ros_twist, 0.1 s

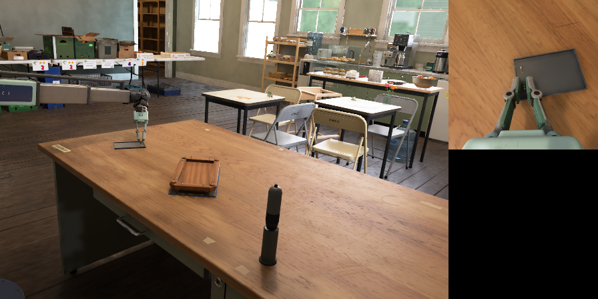R 842 51 35, -33 -51 -79, -84 54 0, 11. Base. Camera -148 -1502 578, 68 66 -31, 71 -70 6

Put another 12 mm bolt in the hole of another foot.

twist: {linear: {x: 0.000, y: 0.000, z: 0.000}, angular: {x: 0.00, y: 0.00, z: 0.00}}
gripper: {position: 0.011}
cmd_vel: {linear: {x: 0.000, y: 0.000}, angular: {z: 0.00}}
